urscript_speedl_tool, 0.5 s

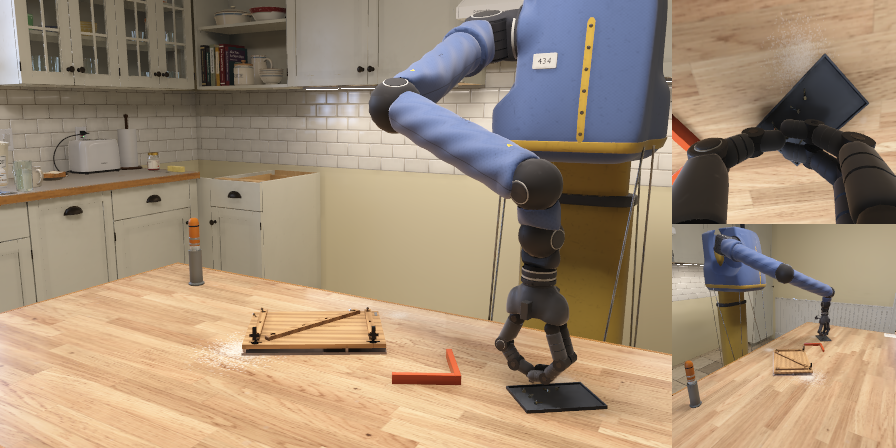R 360 485 1042, 0 100 0, 72 0 -70, 0, tips 0 -10 158, 15 5 159, -15 8 160. Base. Camera 523, 0 19 98, 100 0 0

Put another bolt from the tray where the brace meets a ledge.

speedl(in_tool([-0.065, -0.190, -0.012, 0.00, -0.01, -1.11]), a=5)
rq_move(255)
set_thumb([0.000, 0.000, 0.000])
set_index([0.000, 0.000, 0.000])
set_middle([0.000, 0.000, 0.000])
set_base([0.000, 0.000, 0.000])
